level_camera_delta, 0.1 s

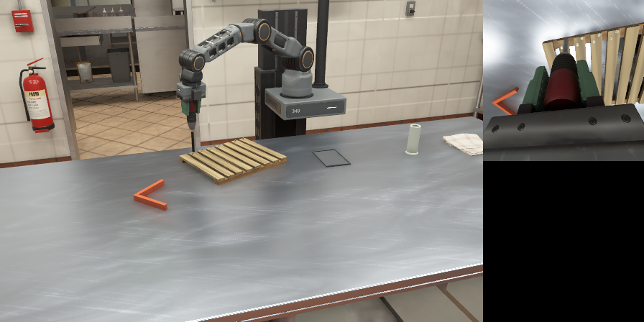R -200 444 1526, -10 99 12, 81 1 59, 35. Base. Camera 638, -1 40 92, 100 2 0

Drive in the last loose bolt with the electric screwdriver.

R500505500500500500491 B500500500
